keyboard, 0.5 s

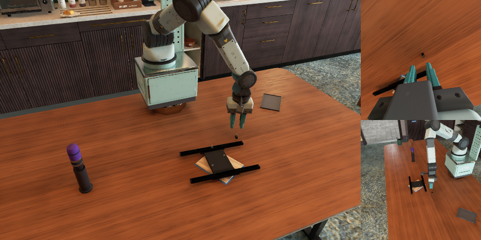R 231 662 862, 0 100 0, 100 0 -3, 28. Camera 1505, 0 59 80, 100 1 0

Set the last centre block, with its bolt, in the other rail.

> d9 f29 w8 q6 z3
